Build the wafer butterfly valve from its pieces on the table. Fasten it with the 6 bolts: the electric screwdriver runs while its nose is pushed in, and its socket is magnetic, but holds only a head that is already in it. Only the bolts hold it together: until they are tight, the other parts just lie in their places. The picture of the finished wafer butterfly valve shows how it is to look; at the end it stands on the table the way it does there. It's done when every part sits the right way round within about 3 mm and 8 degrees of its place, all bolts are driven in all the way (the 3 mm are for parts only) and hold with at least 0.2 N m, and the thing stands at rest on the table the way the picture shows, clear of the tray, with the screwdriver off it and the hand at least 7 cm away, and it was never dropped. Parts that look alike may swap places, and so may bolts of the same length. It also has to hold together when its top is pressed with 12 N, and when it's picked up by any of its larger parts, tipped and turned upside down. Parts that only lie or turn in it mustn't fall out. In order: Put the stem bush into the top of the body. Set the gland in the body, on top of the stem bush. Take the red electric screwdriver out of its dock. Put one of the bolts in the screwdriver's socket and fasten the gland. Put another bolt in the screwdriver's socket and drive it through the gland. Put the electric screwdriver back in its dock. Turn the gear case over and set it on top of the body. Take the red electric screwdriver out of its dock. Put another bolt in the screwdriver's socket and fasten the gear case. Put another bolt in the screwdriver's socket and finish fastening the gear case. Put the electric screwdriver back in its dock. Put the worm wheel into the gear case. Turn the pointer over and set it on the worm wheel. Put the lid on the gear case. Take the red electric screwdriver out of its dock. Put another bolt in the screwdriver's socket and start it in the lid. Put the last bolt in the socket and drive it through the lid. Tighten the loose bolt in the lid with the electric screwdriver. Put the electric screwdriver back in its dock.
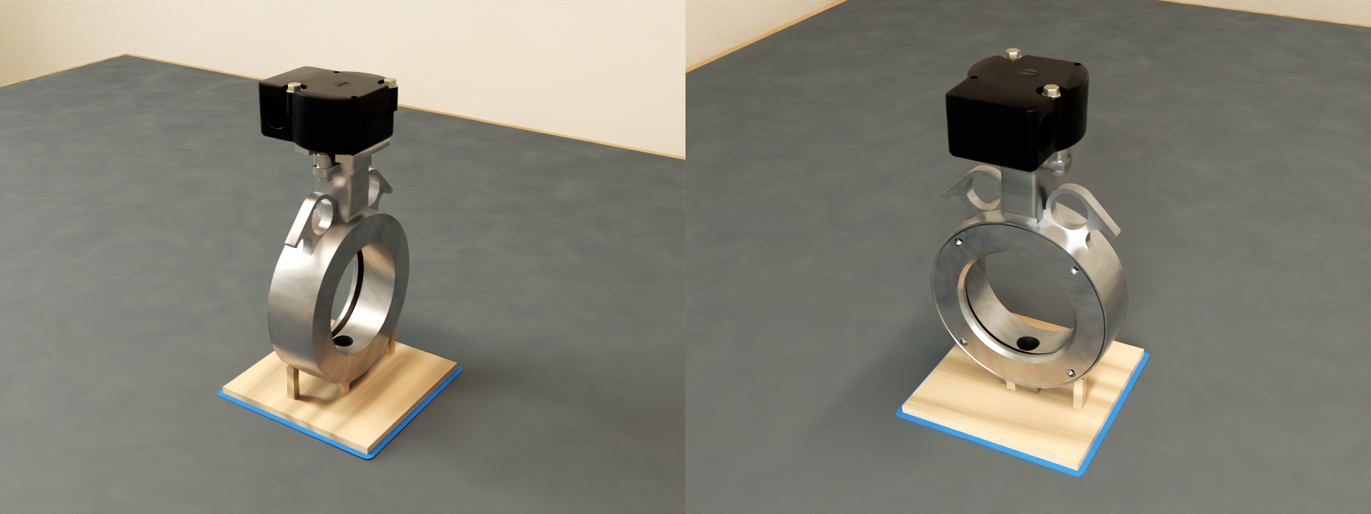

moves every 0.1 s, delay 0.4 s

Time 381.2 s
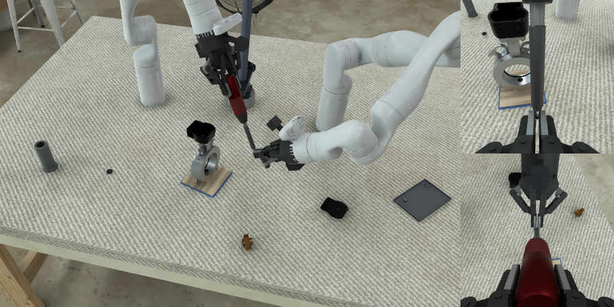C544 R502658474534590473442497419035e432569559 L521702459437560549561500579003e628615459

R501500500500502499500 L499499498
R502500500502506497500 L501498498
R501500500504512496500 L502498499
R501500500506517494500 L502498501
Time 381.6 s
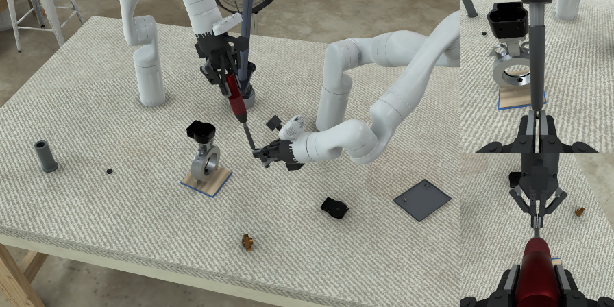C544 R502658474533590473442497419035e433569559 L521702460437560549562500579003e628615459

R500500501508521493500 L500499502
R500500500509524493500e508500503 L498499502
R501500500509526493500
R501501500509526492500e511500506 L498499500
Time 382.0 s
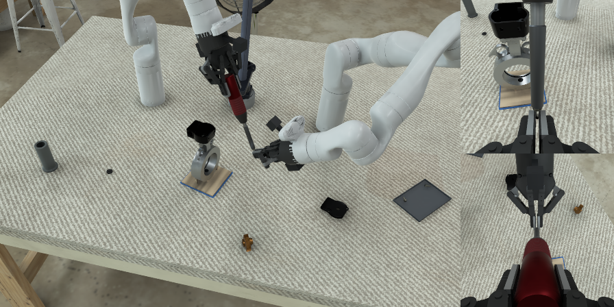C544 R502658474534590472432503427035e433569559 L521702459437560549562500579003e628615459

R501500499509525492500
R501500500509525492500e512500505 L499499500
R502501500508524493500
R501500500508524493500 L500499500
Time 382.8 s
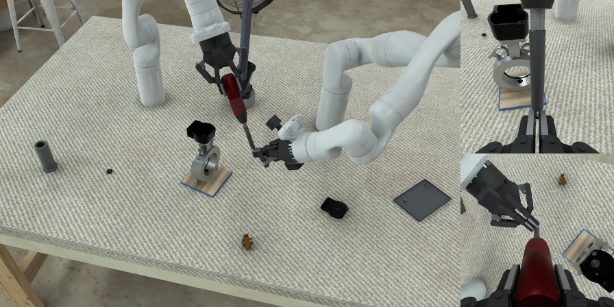C544 R502659475532591472405532494035e439569563 L521702459437560550562500579003e628615459

R500500500498494502500 L499500500
R500500500495485504500
R500499500494483504500
R501499500496489503500 L500499500
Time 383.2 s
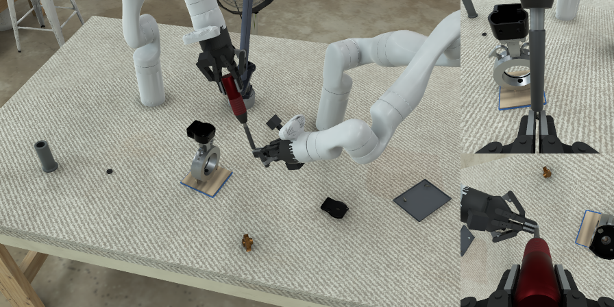C544 R502658475532591473412539527035e439569563 L521702460437560549562500579003e628614459

R500499500498496501500
hold
R500500500
hold
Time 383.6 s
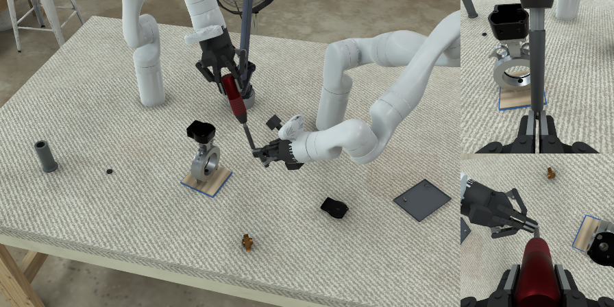C544 R502658475532591472407535507035e439569563 L521702460437560549562500579003e628614459

hold
hold
hold
hold
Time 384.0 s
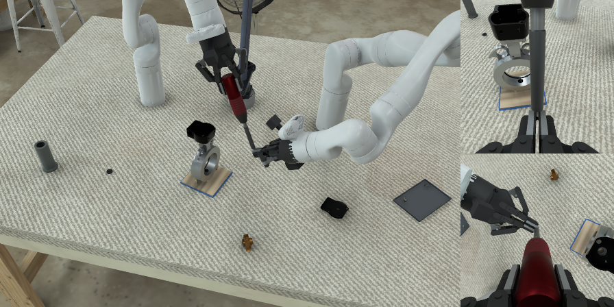C544 R502658475532591472406535505035e439569563 L521702460437560549562500579003e628614459

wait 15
L500500500501500500514
L500500500501500500509
hold
hold
hold
hold
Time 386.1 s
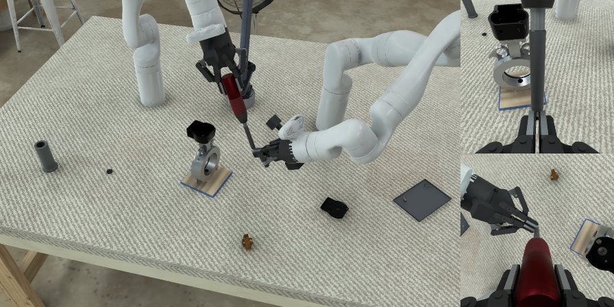C544 R502659475532591472406535505035e439569563 L521701460437559550562499579018e628615459

hold
hold
hold
hold
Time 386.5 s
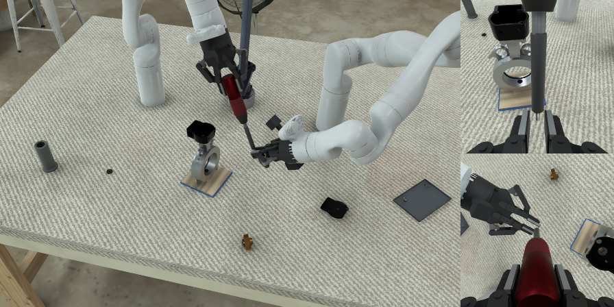C544 R502659475532591472406535505035e439569563 L521702460437559550562499579015e628615459

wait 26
R499496501 L502500499
R497493502 L505500496
R495487503500499500500 L508500492500500499500
R492483504501498502500 L510501487500499497500
R488478505501496504500 L509504481499496492500
R483477506502491508500 L504508475499493486500
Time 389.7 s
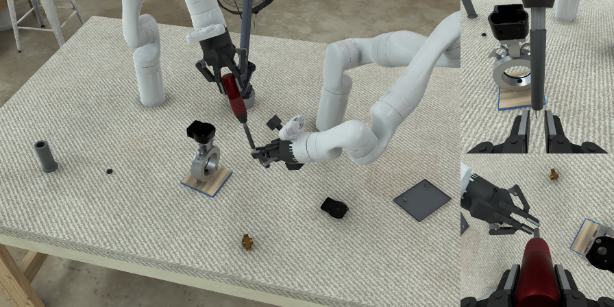C544 R502657475532591472406535505035e438569563 L522702459437559550562499579015e628615459

R479478505504487512500 L498510475499491482533
R478481504505486514500 L495511475499489481500
R478484504506485514500 L493511475498488481500
R478485505507483514500 L492513473497486479500
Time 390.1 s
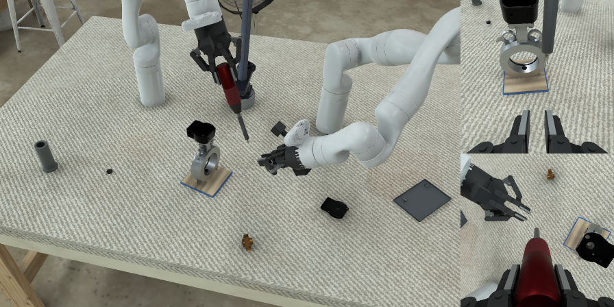C544 R497649477528593476404528499035e437569564 L525703451441566546556493582015e624611460

R479489505508483513500 L492513471495485478500
R483496504507486510500 L492512470494484479500e446483508
R488502503505490508500 L492511470494484480500e442485511
R493507501503494505500 L492511472493484482500
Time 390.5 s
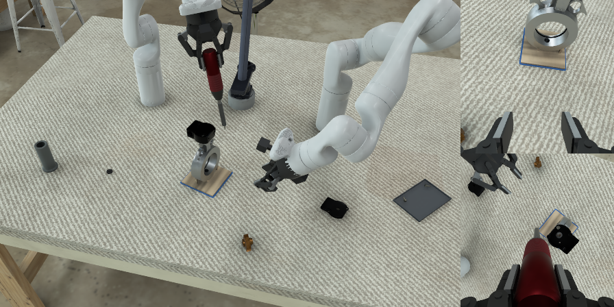C544 R487641479512599489403509478035e443570557 L523709440455582535537481591048e606603461

R498509501 L493512472492484483500
R499507501 L494513471491483482500e444498511
R500502500 L492513472490483483500e437502514
L492513476491485486500
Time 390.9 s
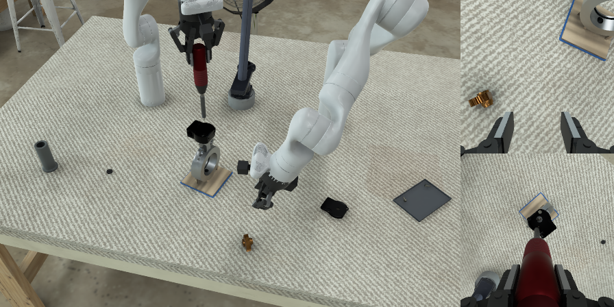C544 R482641480501600498407500464035e446572551 L519714427474594521509481598048e584598464

L495516480492488489500
R500500500 L497517488495493493500
L498514496497497497500
L501509498
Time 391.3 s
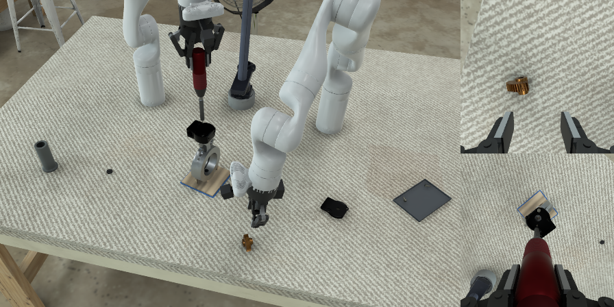C544 R481643480501600498407500463035e446572551 L517719416494600505482494598048e562600467

hold
L500502500
hold
hold
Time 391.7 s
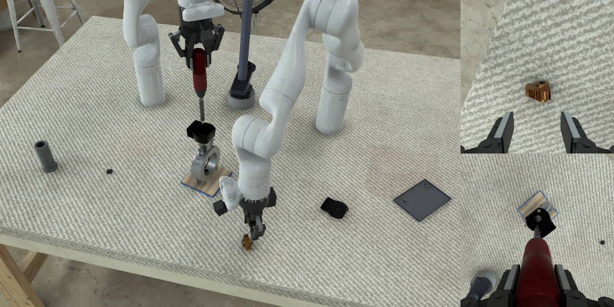C544 R481643480501600498407500463035e446572551 L516724412500600500474500597048e555603467

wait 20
R500501500
R500504499
R500508500
R499511500
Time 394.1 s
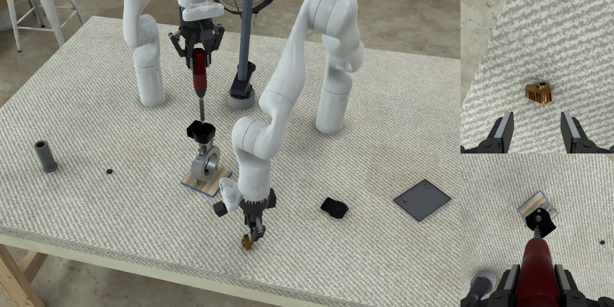C544 R481643480501600498407500463035e446572551 L516725412500600500475500597048e555603467

R499512501
R499509501
R500505500
R500502500
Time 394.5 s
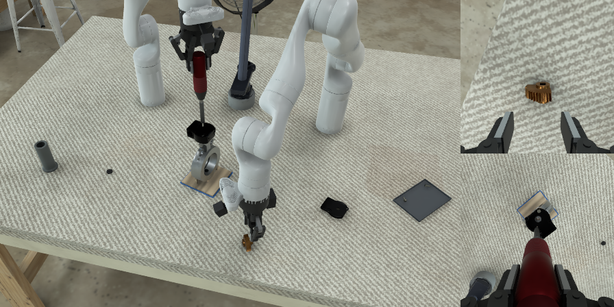C544 R481647480501600498407500463035e446572551 L516725412500600500475500597048e555603467

hold
hold
hold
hold
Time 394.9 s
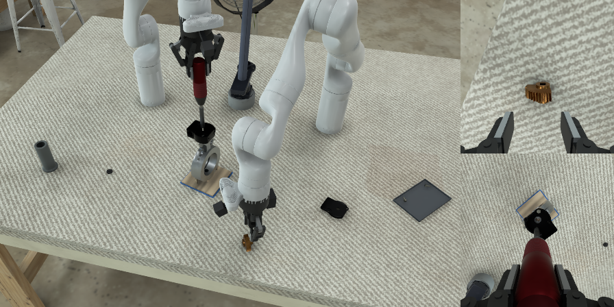C544 R481650480501600498407500463035e446572552 L516725412500600500475500597048e555603467

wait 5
R500500501
R500502501
R500502500
R500502500
R500502500
R500502500
R500502500
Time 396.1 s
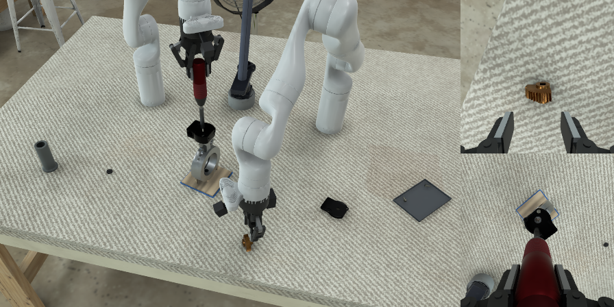C544 R481651480501600498407500463035e446572552 L516725412500600500475500597048e555603467

R500502500
R500501500
R500502500
R500503500
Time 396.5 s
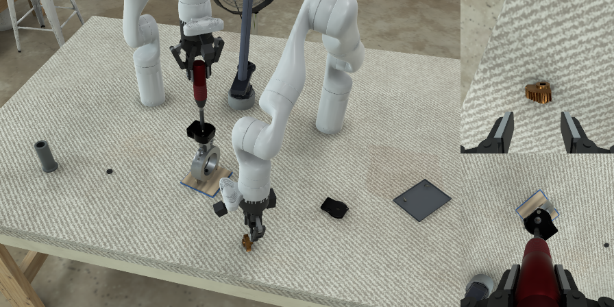C544 R481652480501600498407500463035e446572552 L516725412500600500475500597048e555603467

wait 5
Re496500496
hold
hold
hold
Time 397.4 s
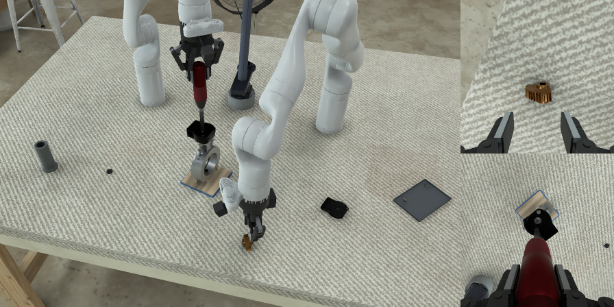C544 R481653480501600498407500463035e446572552 L516725412500600500475500597048e555603467

hold
R500504500
hold
R501504500
R501505500
